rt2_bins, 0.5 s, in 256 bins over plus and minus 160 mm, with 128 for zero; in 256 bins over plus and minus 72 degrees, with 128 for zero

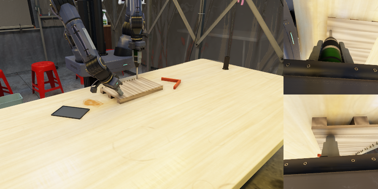R 447 -156 43, -7 61 -79, -99 -12 0, 0. L 290 72 150, 0 0 -100, 100 3 0, 38. Base. Camera 1322 -703 477, -72 57 -40, 62 78 0

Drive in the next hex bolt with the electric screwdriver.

0 128 128 128 128 128 128 255 128 122 144 128 128 128 191 128 128 128
